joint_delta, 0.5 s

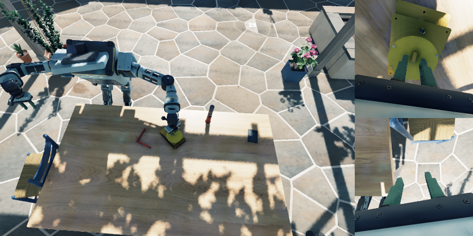R joints 126 76 -72 115 -83 105 -154, 439 -403 1037, 13 1 -99, 24 -97 3, 47. L joints 96 76 -67 71 84 -89 39, 482 628 859, 2 0 -100, -70 71 -1, 26. Torso joints 374. Base. Camera 1122 701 2187, -50 -3 -86, -7 100 0

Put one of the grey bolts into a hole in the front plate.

L522500514504493464502500 B500500500
